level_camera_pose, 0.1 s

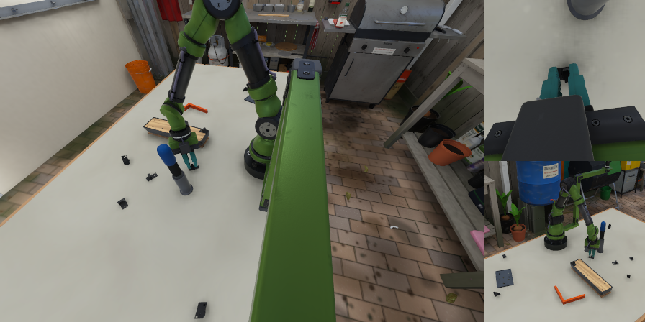R -198 508 387, 9 97 -24, -94 0 -35, 15. Camera 540, 0 78 62, 100 0 0
R451627347509597476406500465015

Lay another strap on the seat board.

R451629346509597476406500465015
